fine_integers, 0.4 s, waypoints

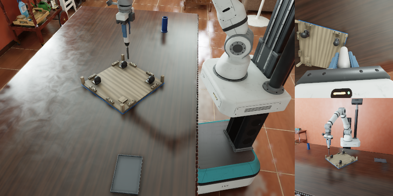R 530 -283 201, 0 0 -100, -53 -85 0, 30. Base. Camera 612 829 776, -13 -72 -68, -99 17 0
52952,-28332,20085,30191,-8575,26,2994,0,0,0

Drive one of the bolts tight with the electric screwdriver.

53159,-27988,19692,30205,-8549,65,0,2,1,-4
